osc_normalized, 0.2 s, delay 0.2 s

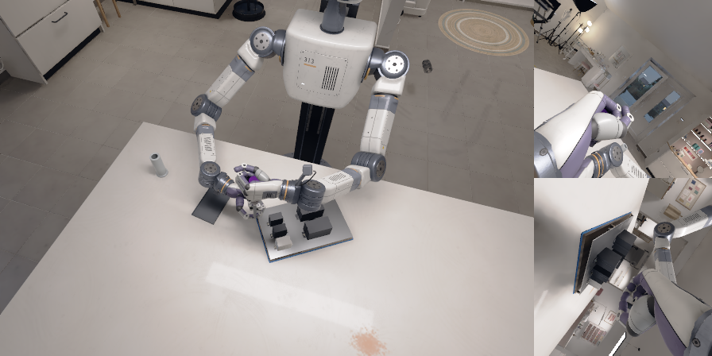R 622 -75 876, 77 61 -19, -62 78 -5, 0, tips 18 41 106, 19 53 107, 7 45 63, -11 43 56, -22 42 51. L 585 -139 1091, -48 -87 0, -87 48 -13, 0, tips 36 -65 101, 20 -37 70, 6 -35 70, -9 -30 67, -21 -28 67. Base. Camera 1045 81 1784, -54 -16 -83, -30 95 2

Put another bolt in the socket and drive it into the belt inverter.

[0.002, 0.000, -0.008, 0.000, 0.000, 0.000, 1.00, 0.000, 0.000, 0.000, 0.000, 0.000, 0.000, 0.000, 0.000, 0.000, 0.000, 0.000, 0.000, 0.000, 0.000, 0.000, 0.000, 0.000, 0.000, 0.000, 0.000, 0.000, 1.00, 0.000, 0.000, 0.000, 0.000, 0.000, 0.000, 0.000, 0.000, 0.000, 0.000, 0.000, 0.000, 0.000, 0.000, 0.000, 0.000, 0.000, 0.000]
